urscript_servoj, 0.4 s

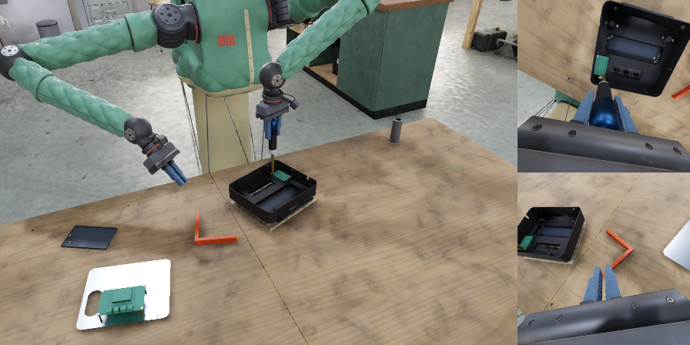R joints 50 86 -73 130 -116 30 10, 611 -376 151, 54 44 -71, 65 -76 2, 7. L joints 117 19 -125 124 -81 55 114, 557 -35 213, -1 -1 -100, 34 -94 1, 34. Torso joints 700. Camera 1693 -548 913, -76 31 -57, 39 92 -2
servoj([0.8732, 1.5075, -1.2766, 2.2648, -2.0294, 0.5188, 0.1831]) # right
rq_move(238) # right
servoj([2.0385, 0.3249, -2.1873, 2.1643, -1.4109, 0.9541, 1.9967]) # left
rq_move(176) # left
set_torso([0.700])

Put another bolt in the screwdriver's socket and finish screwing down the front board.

rq_move(235) # right
servoj([2.0363, 0.3238, -2.1888, 2.1636, -1.4142, 0.9530, 1.9985]) # left
rq_move(255) # left
